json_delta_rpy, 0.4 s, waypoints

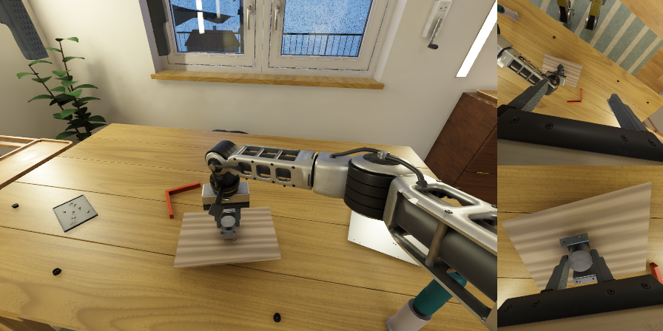R 520 -22 96, 0 0 -100, 7 100 0, 39. L 393 93 533, 0 -1 -100, -1 100 -1, 110. Base. Head -9 35. Camera 127 -14 556, 81 -13 -57, -16 -99 0

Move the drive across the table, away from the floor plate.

{"right": {"position": {"x": -56.4, "y": 76.8, "z": 1.2}, "rotation": {"roll": 0.4, "pitch": 0.5, "yaw": -8.6}, "grip": 0.26}, "left": {"position": {"x": -0.5, "y": -0.1, "z": 0.1}, "rotation": {"roll": 0.0, "pitch": 0.0, "yaw": 0.1}}}
